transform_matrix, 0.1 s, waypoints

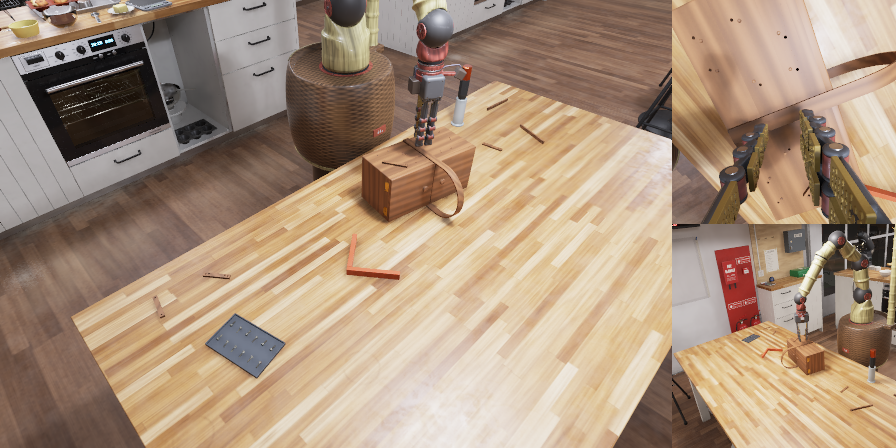R 474 -138 967, -1 -1 -100, 85 -52 0, 33. Base. Camera 1090 -1007 1587, -55 49 -67, 68 73 -2
matrix: 0.520 0.854 -0.007 0.474 0.854 -0.520 -0.007 -0.138 -0.010 -0.002 -1.000 0.967; gripper: 0.033
base: 0.000 0.000 0.000

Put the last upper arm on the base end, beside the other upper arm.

matrix: 0.081 0.997 -0.005 0.479 0.997 -0.081 -0.002 -0.059 -0.002 -0.005 -1.000 0.966; gripper: 0.070
